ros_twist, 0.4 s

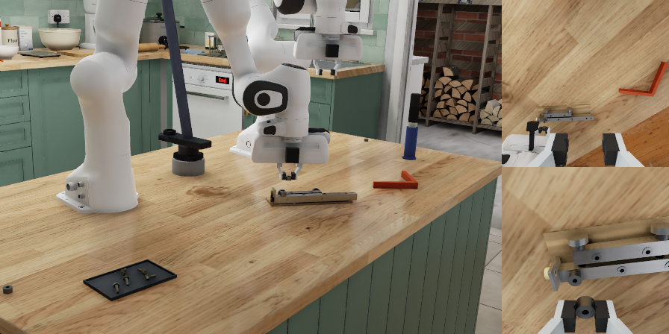R 399 -46 843, 0 -1 -100, 74 67 0, 16. L 323 244 1085, 0 -1 -100, 68 73 -1, 30. Camera 1260 -1361 1295, -58 77 -27, 79 61 3

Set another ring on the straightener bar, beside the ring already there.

right_twist: {linear: {x: -0.011, y: 0.050, z: -0.036}, angular: {x: 0.00, y: 0.00, z: -0.07}}
right_gripper: {position: 0.012}
left_twist: {linear: {x: -0.043, y: 0.188, z: 0.039}, angular: {x: 0.00, y: -0.01, z: 0.70}}
left_gripper: {position: 0.030}
